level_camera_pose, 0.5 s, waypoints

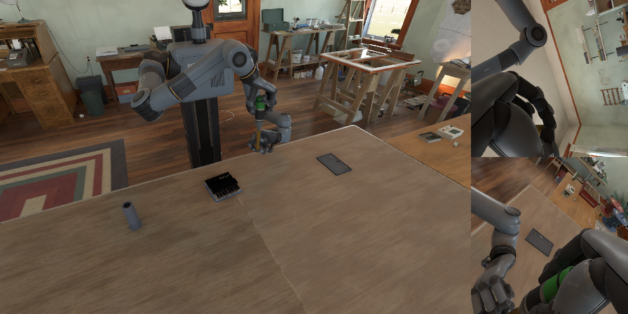R 89 369 774, -2 100 -4, 93 3 37, 26, tips 17 17 124, 24 58 125, 6 61 124, -14 43 56. L 79 540 755, -20 6 -98, 83 54 -13, 0, tips 17 -39 107, 24 -51 109, 6 -44 68, -13 -41 61. Base. Camera 722, -1 60 80, 100 2 0
R522592443498600496593503537026t500500500i500500500m500500500r500500500 L520635439480506402583554487000t500500500i500500500m500500500r500500500 B500500500

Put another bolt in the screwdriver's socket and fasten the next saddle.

R519593441507600501600493505011t502529492i500488495m500483491 L520635439480507402583554487000t502497499i500504497
